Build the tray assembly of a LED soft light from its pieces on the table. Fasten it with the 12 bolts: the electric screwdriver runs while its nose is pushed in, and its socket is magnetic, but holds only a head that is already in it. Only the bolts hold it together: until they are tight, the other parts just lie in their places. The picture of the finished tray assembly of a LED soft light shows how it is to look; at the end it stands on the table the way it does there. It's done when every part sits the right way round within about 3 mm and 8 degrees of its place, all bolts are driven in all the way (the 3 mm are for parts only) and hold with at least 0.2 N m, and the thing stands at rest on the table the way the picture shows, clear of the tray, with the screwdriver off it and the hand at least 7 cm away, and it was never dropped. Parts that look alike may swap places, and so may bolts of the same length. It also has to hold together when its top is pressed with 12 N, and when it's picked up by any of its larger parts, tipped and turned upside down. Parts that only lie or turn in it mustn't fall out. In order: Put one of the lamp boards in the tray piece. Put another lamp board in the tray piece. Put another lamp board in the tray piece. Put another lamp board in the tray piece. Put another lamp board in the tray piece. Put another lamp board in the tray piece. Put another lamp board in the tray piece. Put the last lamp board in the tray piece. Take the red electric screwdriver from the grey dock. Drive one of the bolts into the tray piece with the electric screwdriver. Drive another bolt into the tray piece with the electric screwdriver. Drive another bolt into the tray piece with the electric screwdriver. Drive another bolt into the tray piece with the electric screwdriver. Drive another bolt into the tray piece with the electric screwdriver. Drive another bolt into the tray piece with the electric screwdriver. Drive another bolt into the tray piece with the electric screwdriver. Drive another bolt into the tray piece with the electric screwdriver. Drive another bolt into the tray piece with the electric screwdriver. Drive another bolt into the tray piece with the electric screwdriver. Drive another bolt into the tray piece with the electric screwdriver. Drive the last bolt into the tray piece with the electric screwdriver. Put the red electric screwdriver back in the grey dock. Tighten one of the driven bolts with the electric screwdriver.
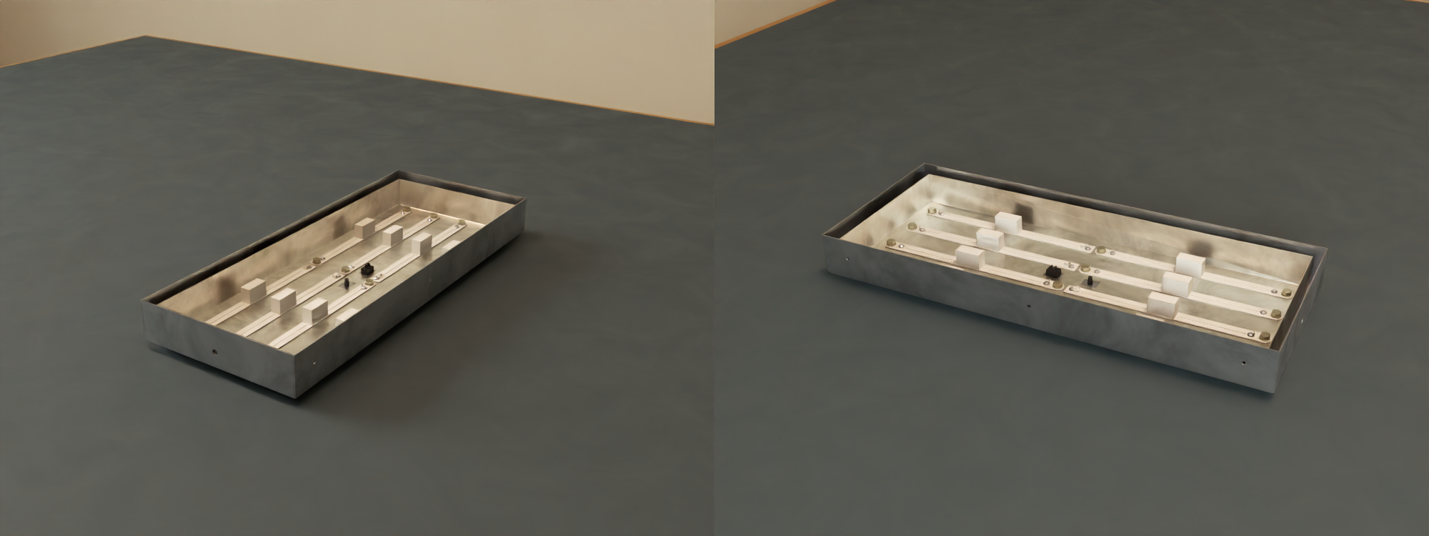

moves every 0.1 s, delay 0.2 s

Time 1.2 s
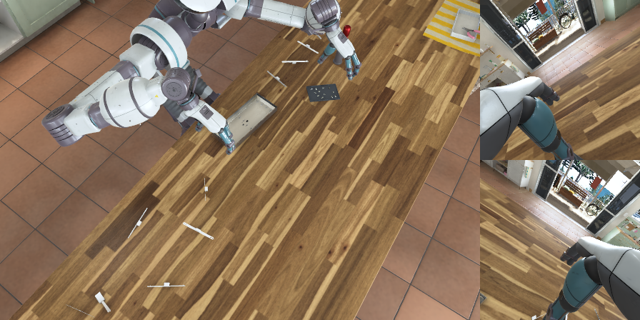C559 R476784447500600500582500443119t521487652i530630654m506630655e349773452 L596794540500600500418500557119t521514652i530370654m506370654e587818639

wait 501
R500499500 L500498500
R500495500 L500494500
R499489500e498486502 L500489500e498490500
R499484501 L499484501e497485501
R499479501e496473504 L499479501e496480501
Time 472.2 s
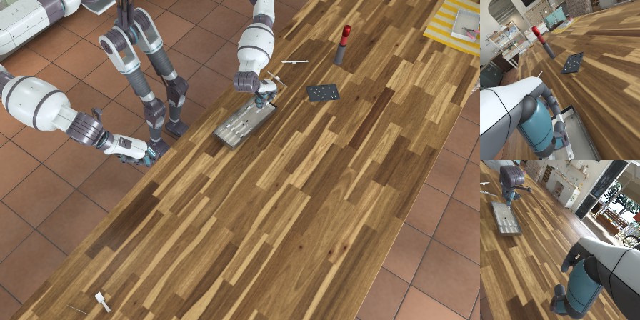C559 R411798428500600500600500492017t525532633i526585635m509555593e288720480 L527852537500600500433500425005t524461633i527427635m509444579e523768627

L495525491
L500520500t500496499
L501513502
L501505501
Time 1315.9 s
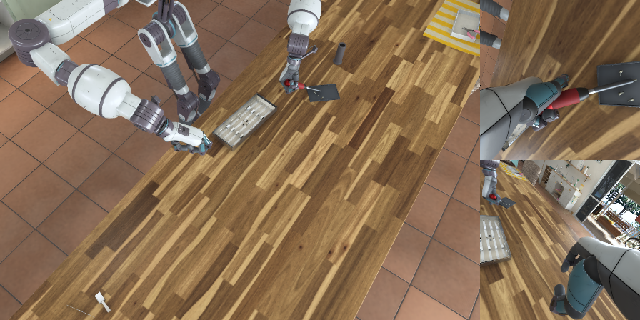C559 R456798440500600500600500492017t525532633i526585635m509555593e334720493 L563852549527561426559428462000t584382598i531459584m507459572e575769682

L509499502
L509499502
L509499502e501496502
L509500502
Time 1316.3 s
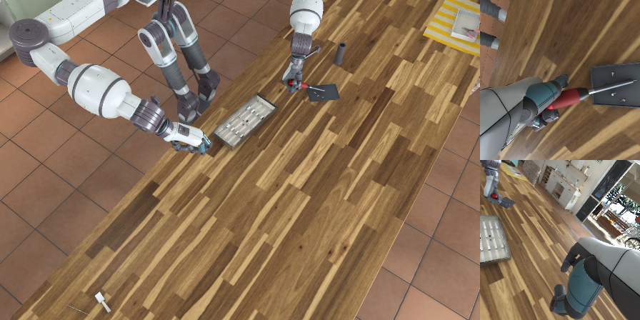C559 R456798440500600500600500492017t525532633i526585635m509555593e334720493 L566852550527561426559429462000t584382598i531459584m507459572e576768683

L509500502
L508500502500500501500
L508499502
L509499502
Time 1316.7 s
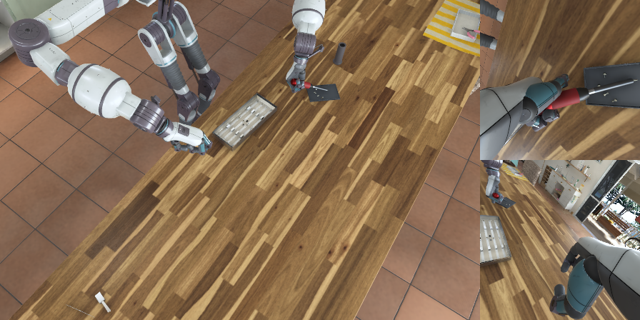C559 R456798440500600500600500492017t525532633i526585635m509555593e334720493 L570852550527561426559429462000t584382598i531459584m507459572e576767684

L509500502
L509499502
L508499503
L508499503
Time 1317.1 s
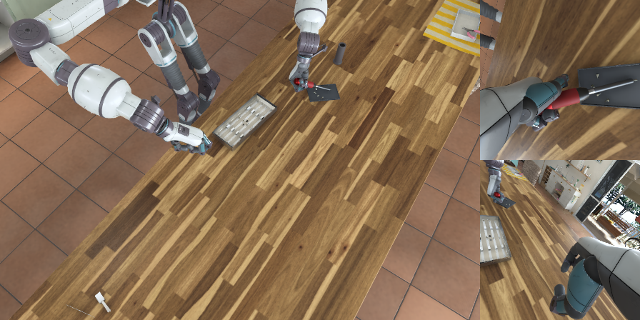C559 R456798440500600500600500492017t525532633i526585635m509555593e334720493 L574852551526561426559429462000t584382598i531459584m507459572e576767685

L508500502
L506499502
L505499501
hold
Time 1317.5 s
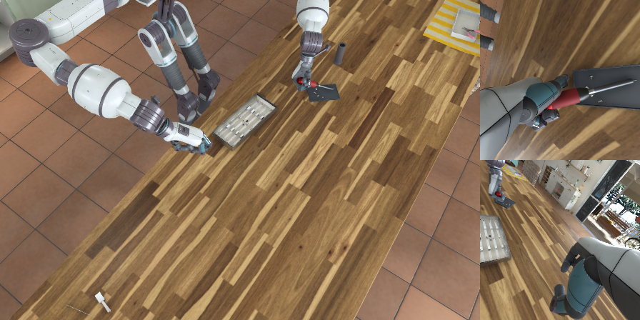C559 R456797441500600500600500492017t525532633i526585635m509555593e334720493 L577852552526561426559429462000t584382598i531459584m507459572e576766686

hold
hold
hold
hold
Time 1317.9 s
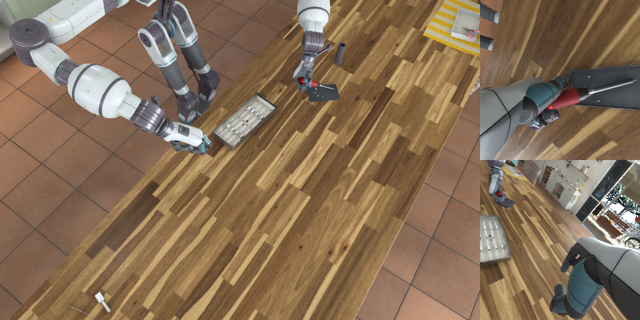C559 R456798440500600500600500492017t525532633i526585635m509555593e334720493 L578852552526561426559429462000t584382598i531459584m507459572e576766686

hold
hold
hold
hold
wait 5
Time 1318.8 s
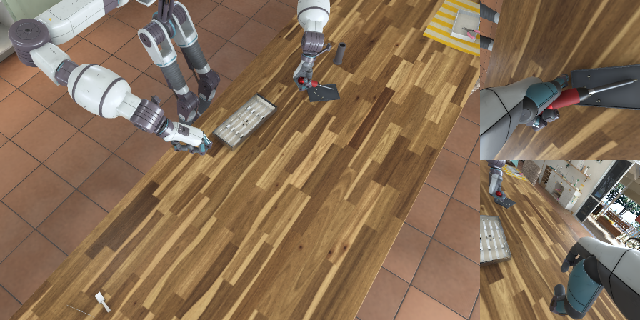C559 R456798440500600500600500492017t525532633i526585635m509555593e334720493 L578852552526561425559429462000t584382598i531459584m507459572e576766686

hold
hold
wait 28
L501500501
hold
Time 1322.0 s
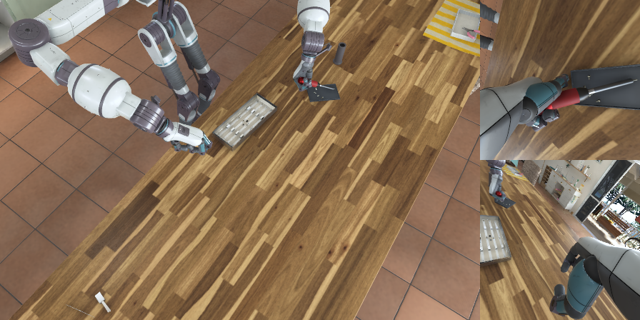C559 R456798440500600500600500492017t525532633i526585635m509555593e334720493 L578852552526561425559429462000t584382598i531459584m507459572e576766686

L502500500
L503501500
L504501500
L503500501
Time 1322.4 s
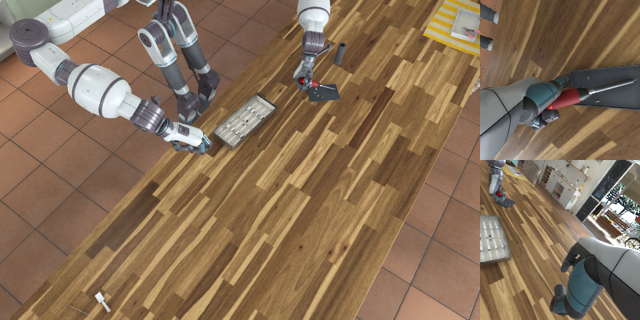C559 R456797440500600500600500492017t525532633i526585635m509555593e334720493 L579852552526561426559429462000t584382598i531459584m507459572e576766687

L502500501
L502500501
hold
L501499500
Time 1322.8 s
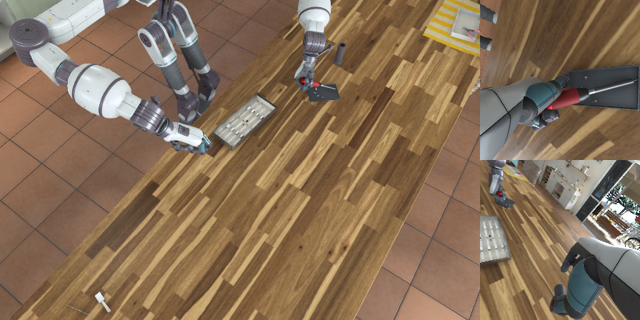C559 R456798440500600500600500492017t525532633i526585635m509555593e334720493 L580852553526561426559429462000t584382598i531459584m507459572e576766687

L501498500
L501497500
L501497500
L500497500
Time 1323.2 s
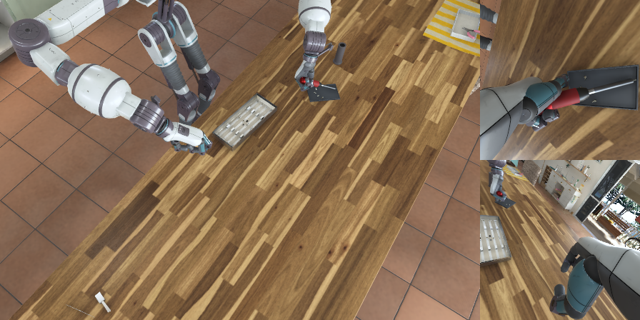C559 R456798440500600500600500492017t525532633i526585635m509555593e334720493 L581852553527561426559429462000t584382598i531459584m507459572e576766687

L498496500e502495500
L496494499
L495492499
L494491498
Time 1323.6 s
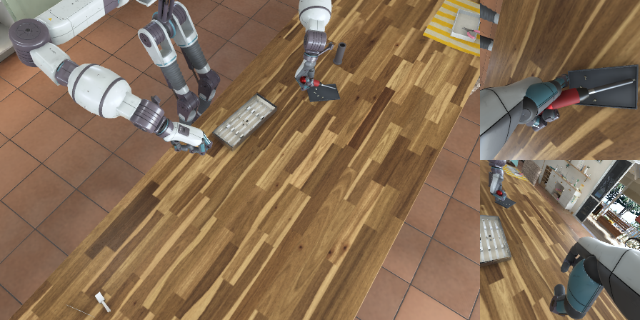C559 R457798440500600500600500492017t525532633i526585635m509555593e334720493 L580851553526561425559429462000t584382598i531459584m507459572e576765687

L494491499
L495493499
L497495499
hold
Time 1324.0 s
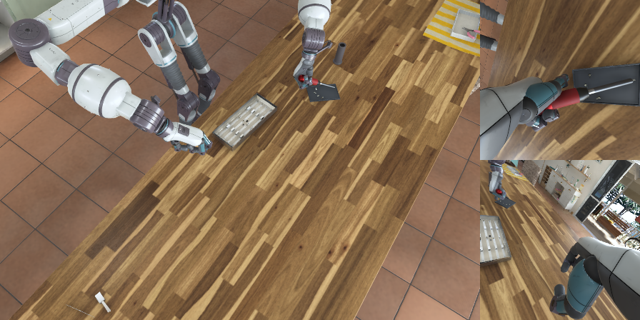C559 R456797440500600500600500492017t525532633i526585635m509555593e333720493 L578847552526561425559429462000t584382598i531459584m507459572e577764687

hold
hold
hold
hold
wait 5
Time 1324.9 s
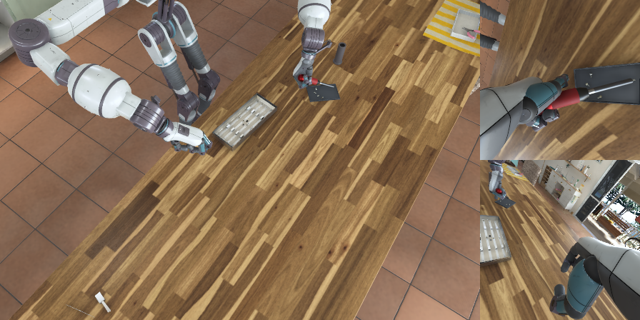C559 R456798440500600500600500492017t525532633i526585635m509555593e334720493 L577847552526561425559429462000t584382598i531459584m507459572e577764687

hold
hold
hold
hold
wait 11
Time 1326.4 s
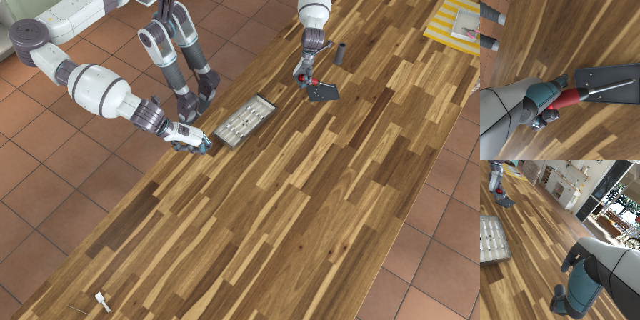C559 R456798440500600500600500492017t525532633i526585635m509555593e334720493 L577847552526561425559429462000t584382598i531459584m507459572e577764687

hold
hold
hold
hold
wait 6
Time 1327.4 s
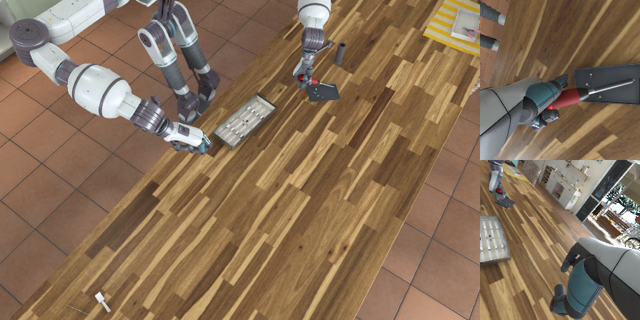C559 R456798440500600500600500492017t525532633i526585635m509555593e334720493 L577847552526561425559429462000t584382598i531459584m507459572e577764687

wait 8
L500498500
L499493500
L496486498
L488476489501498501500
L479470479501495503500
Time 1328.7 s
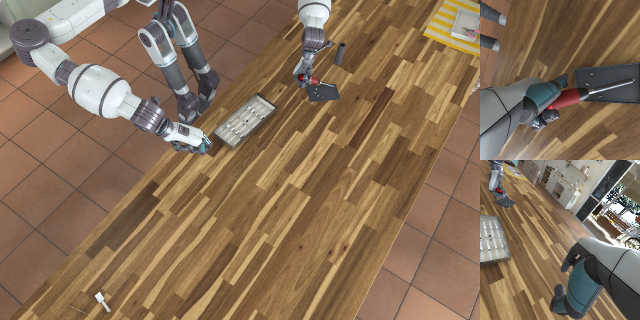C559 R457798440500600500600500492017t525532633i526585635m509555593e334720493 L577845552526561425559429462000t584382598i531459584m507459572e577763687

L475469467500490506500e503494471
L476473460499485508500
L482475454498480511500
L489474453496476514500
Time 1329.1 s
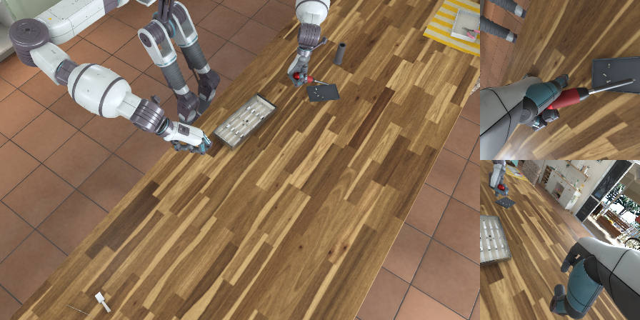C559 R456797441500600500600500492017t525532633i526585635m509555593e334720493 L569834542530563428567433469000t584382598i531459584m507459572e578761680

L493474457493474515500e496505474
L495476464491473515500
L495477472489473513500
L494479478487473512500
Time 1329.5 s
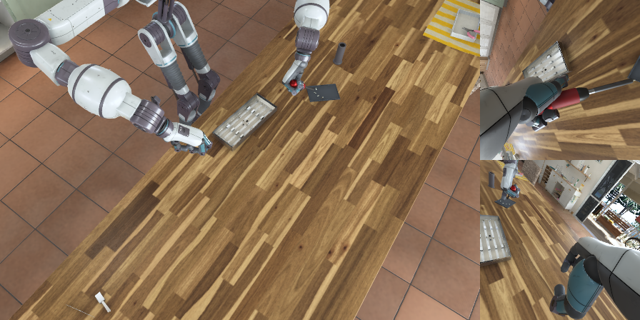C559 R457798440500600500600500492017t525532633i526585635m509555593e334720493 L565824523541565436585447501000t584382598i531459584m507459572e577763666

L492480485485473510500
L491482491484473508500
L486485497483474506500
L481487500482474504500
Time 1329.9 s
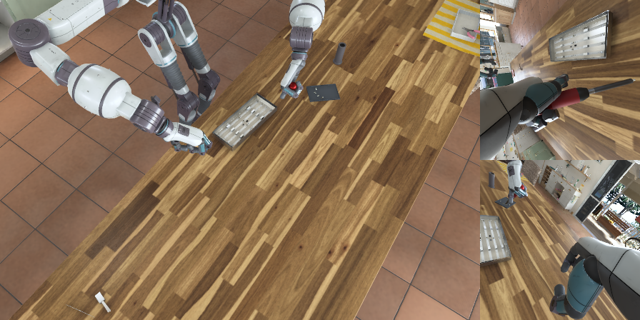C559 R456798440500600500600500492017t525532633i526585635m509555593e334720493 L563815515555562444583465543000t584382598i531459584m507459572e575769663

L476489504482475501500
L472491506482476499500
L465493506483476496500
L459495505484477495500
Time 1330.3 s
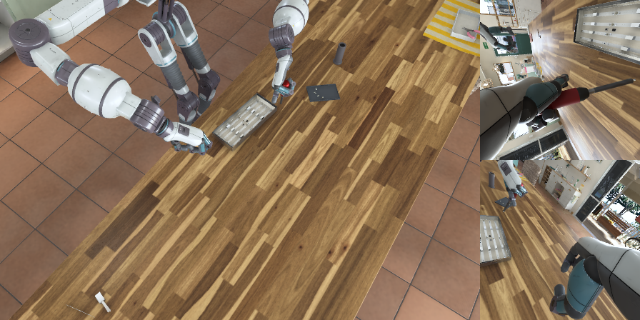C559 R457798441500600500600500492017t525532633i526585635m509555593e334720493 L556810515570553453563484576000t584382598i531459584m507459572e566787666

L453498500486480494500
L452502495489484494500
L455511490493489495500
L461520488497493497500
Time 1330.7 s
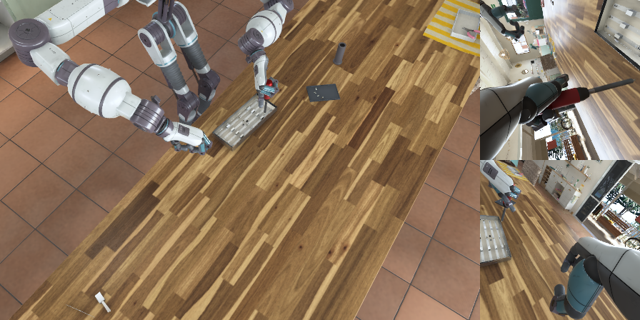C559 R456797441500600500600500492017t525532633i526585635m509555593e334720493 L539808516585541466537500593000t584382598i531459584m507459572e545812661

L474526492
L488526497500499499500
L498521500
L500514501
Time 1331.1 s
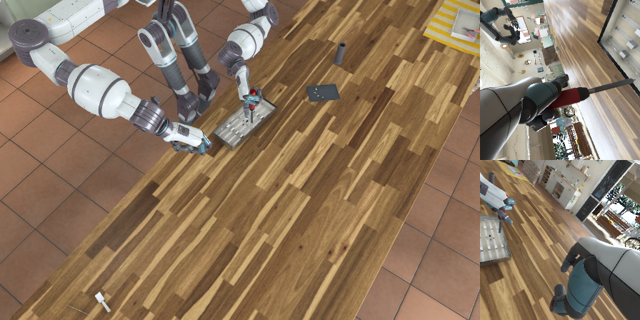C559 R456798440500600500600500492017t525532633i526585635m509555593e334720493 L526816512589537472529503596000t584382598i531459584m507459572e528823653

L500506500
hold
L500500500500500501500
hold
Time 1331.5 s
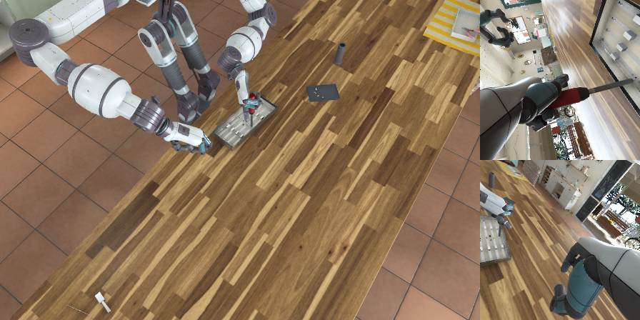C559 R457797441500600500600500492017t525532633i526585635m509555593e334720493 L526821512589536472529503596000t584382598i531459584m507459572e526825654

hold
hold
hold
hold
hold
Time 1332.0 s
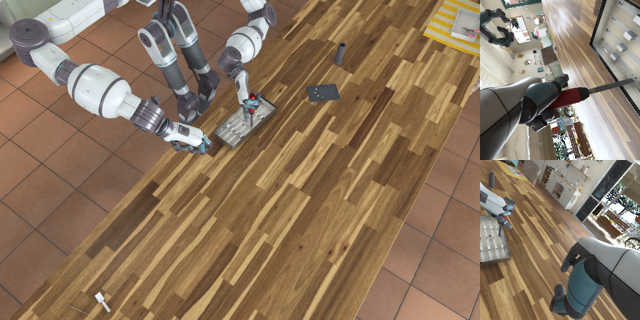C559 R456798440500600500600500492017t525532633i526585635m509555593e334720493 L526821512589536472529503596000t584382598i531459584m507459572e525825655

L500499500499500501500
hold
hold
hold
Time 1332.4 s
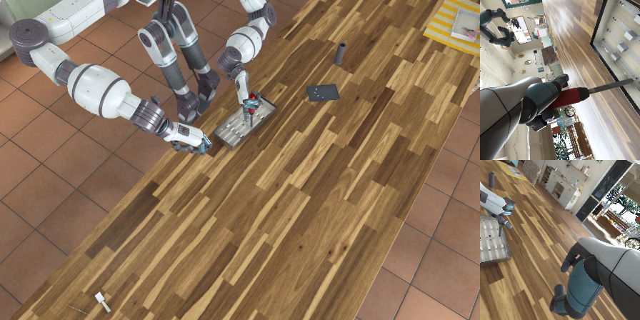C559 R456798440500600500600500492017t525532633i526585635m509555593e333720493 L526821512589536472529504596000t584382598i531459584m507459572e525825655

L499500500
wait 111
L500500500
L500501500
L500502500
L500502500
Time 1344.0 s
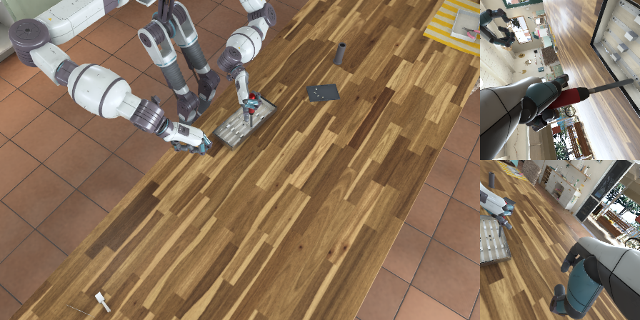C559 R456798440500600500600500492017t525532633i526585635m509555593e334720493 L526821512589536472529504596000t584382598i531459584m507459572e525826655

L500502500
L500502500
L499502500
L499501500
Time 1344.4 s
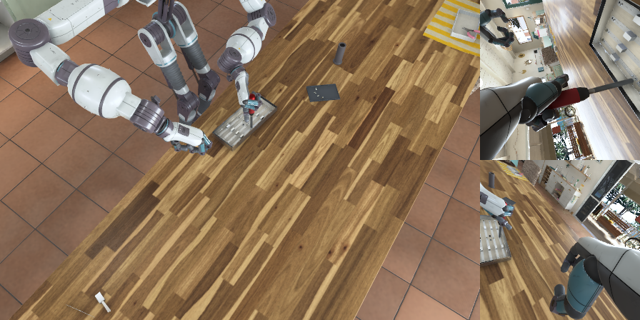C559 R456798440500600500600500492017t525532633i526585635m509555593e334720493 L526822512589536472529504596000t584382598i531459584m507459572e525826655

L499501500
L500501500
hold
L500500501
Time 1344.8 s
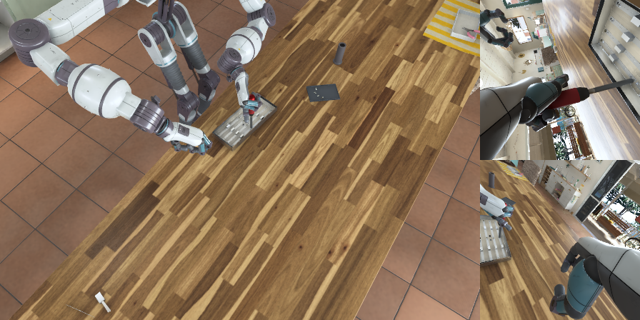C559 R456798440500600500600500492017t525532633i526585635m509555593e334720493 L526823512589536472529504596000t584382598i531459584m507459572e525826655

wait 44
L500500500
L501500501
L501501501
L502502501
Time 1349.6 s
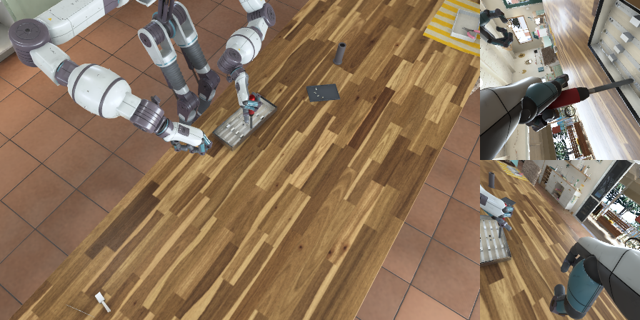C559 R456798440500600500600500492017t525532633i526585635m509555593e334720493 L526824512589536472529505596000t584382598i531459584m507459572e524826656

L502503500
hold
L501504500
L502504500
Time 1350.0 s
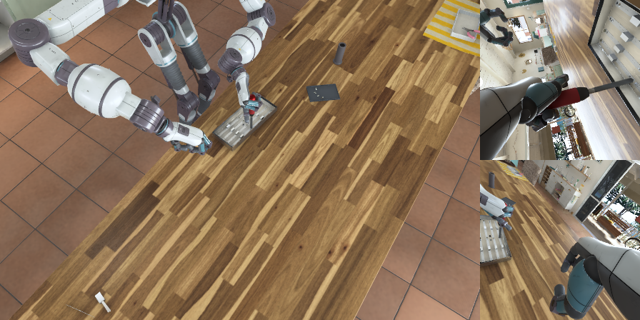C559 R456797441500600500600500492017t525532633i526585635m509555593e334720493 L527824512589537472529505596000t584382598i531459584m507459572e525826656

L502504500
L501504500
hold
hold
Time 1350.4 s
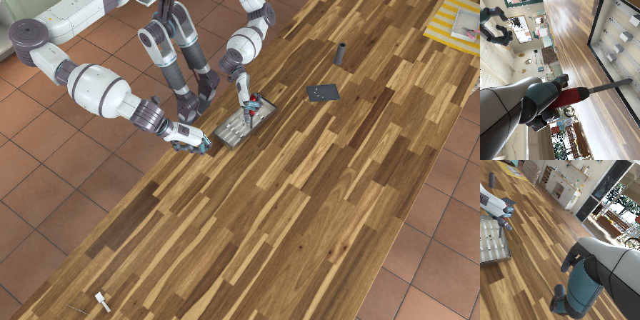C559 R456798441500600500600500492017t525532633i526585635m509555593e334720493 L527825512588537472529505596000t584382598i531459584m507459572e525826656

L501503500
hold
hold
hold
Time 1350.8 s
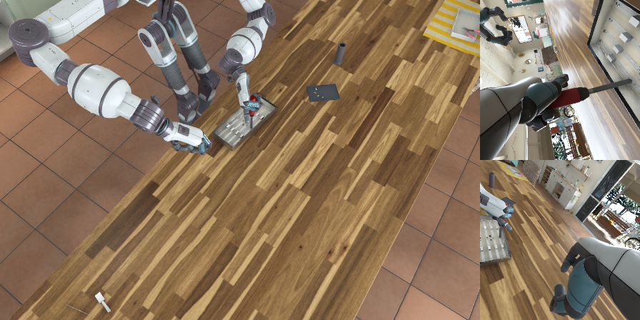C559 R456798441500600500600500492017t525532633i526585635m509555593e334720493 L527825512588538472529505596000t584382598i531459584m507459572e524826656

L501504500
hold
hold
hold
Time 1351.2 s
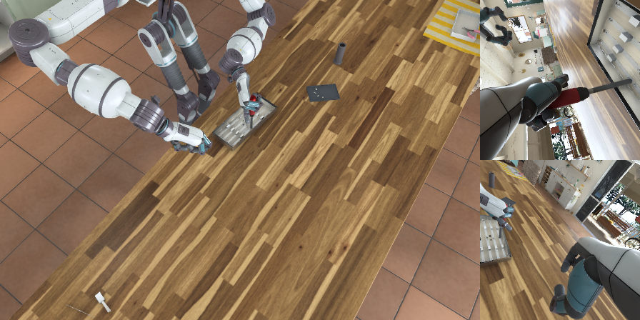C559 R456797441500600500600500492017t525532633i526585635m509555593e334720493 L527825512588538472529505596000t584382598i531459584m507459572e524826656

L501504500
hold
hold
hold
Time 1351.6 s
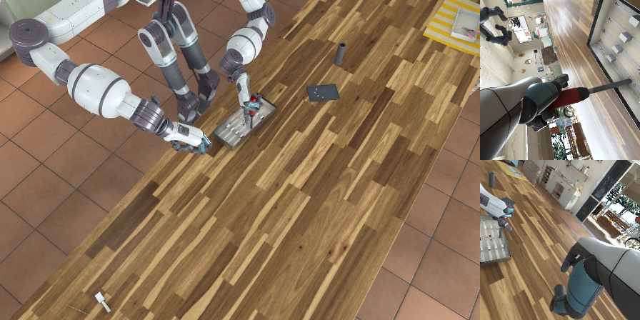C559 R456797441500600500600500492017t525532633i526585635m509555593e334720493 L527825512588538472529505596000t584382598i531459584m507459572e524826656

hold
hold
L501504500
hold
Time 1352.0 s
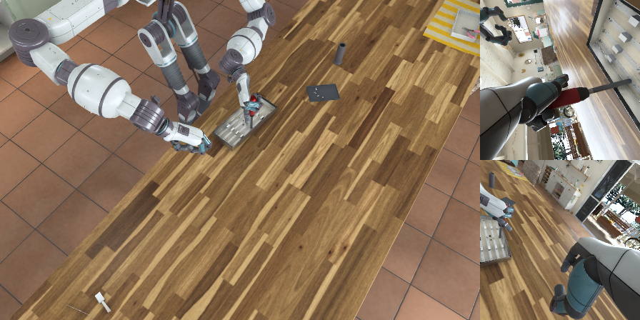C559 R456797441500600500600500492017t525532633i526585635m509555593e334720493 L527825512588538472529505596000t584382598i531459584m507459572e524826656

hold
hold
L501504500
hold
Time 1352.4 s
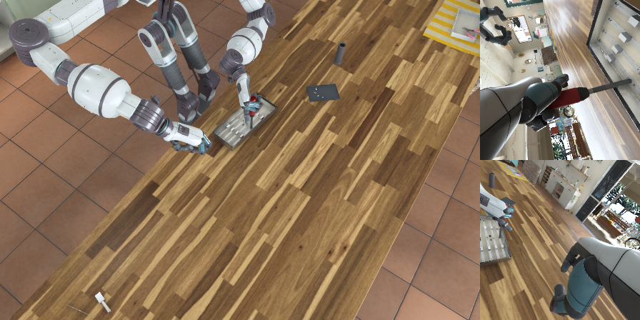C559 R456797441500600500600500492017t525532633i526585635m509555593e334720493 L527826512588538472529505596000t584382598i531459584m507459572e524826656

hold
hold
hold
hold
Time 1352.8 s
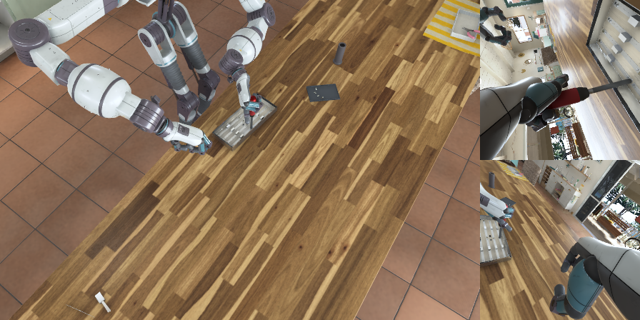C559 R456797441500600500600500492017t525532633i526585635m509555593e334720493 L527826512588538472529505596000t584382598i531459584m507459572e524826656

hold
hold
hold
hold
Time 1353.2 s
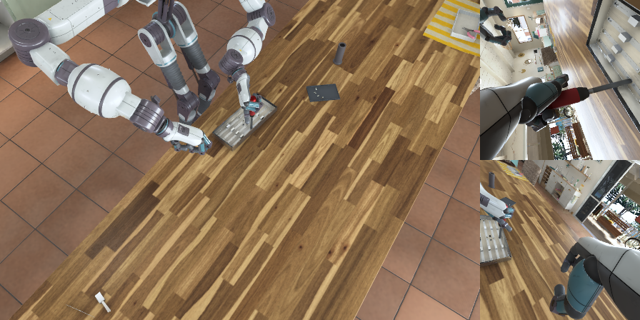C559 R456797441500600500600500492017t525532633i526585635m509555593e334720493 L527826512588538472529505596000t584382598i531459584m507459572e524826656

hold
L501504500
hold
hold
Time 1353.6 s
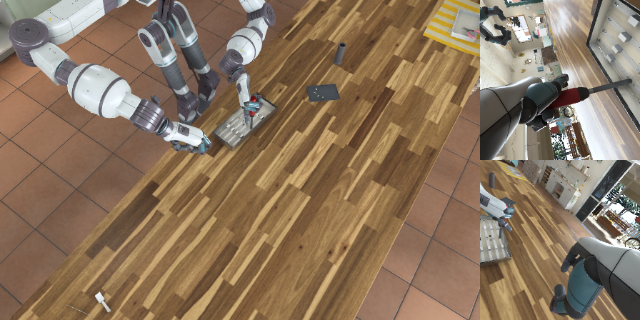C559 R456797441500600500600500492017t525532633i526585635m509555593e334720493 L527826512588538472528505596000t584382598i531459584m507459572e524826656

hold
hold
hold
L500503499501500498500
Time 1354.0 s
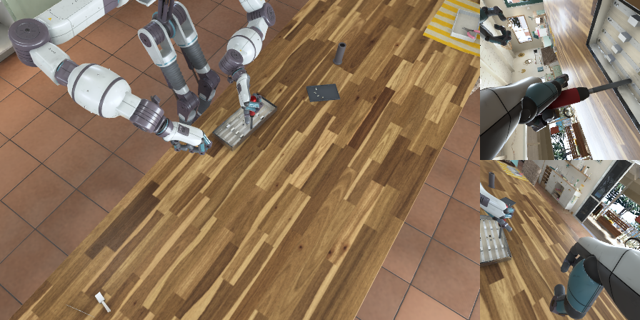C559 R456797441500600500600500492017t525532633i526585635m509555593e334720493 L527826512588538472529505596000t584382598i531459584m507459572e524826656

L497499495504500497500
L494497488509501495500e504493477
L491499480514501493500
L490502474518500492500
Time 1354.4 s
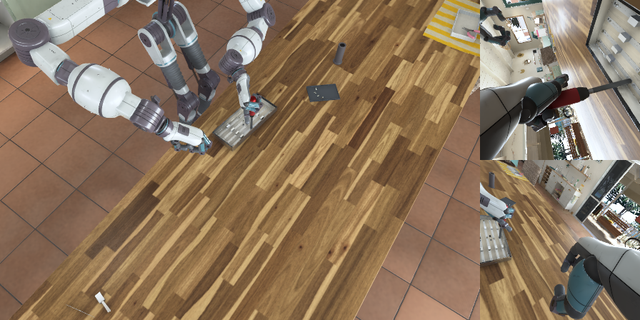C559 R456797441500600500600500492017t525532633i526585635m509555593e334720493 L527825511588538472529503596000t584382598i531459584m507459572e524826655

L489504472519500493500
L489506473519500493500
L489507475518500493500e494480454
L491505479516500494500e501476459
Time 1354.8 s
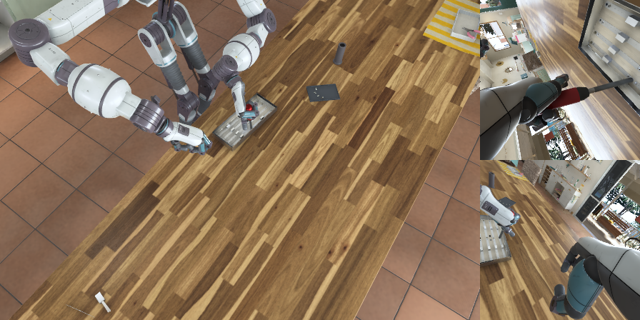C559 R456797440500600500600500492017t525532633i526585635m509555593e333720493 L523825502592535480528479593000t584382598i531459584m507459572e524821637

L495500486e507479473
L497493492503501500500e509485485
L498489495e509487490
L498487495e509486489
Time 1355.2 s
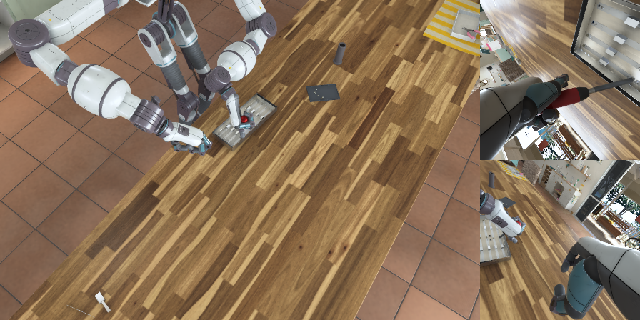C559 R456798440500600500600500492017t525532633i526585635m509555593e334720493 L520827493595530487525457587000t584382598i531459584m507459572e523813621

L498490495e509486490
L499493496e507488492
L500496497
hold
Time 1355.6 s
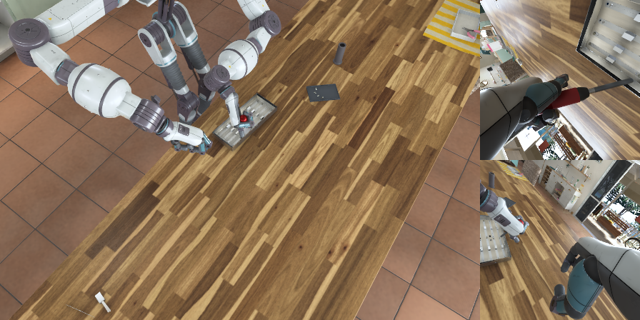C559 R456797441500600500600500492017t525532633i526585635m509555593e334720493 L519823491594530487526457587000t584382598i531459584m507459572e527807617

hold
hold
hold
hold
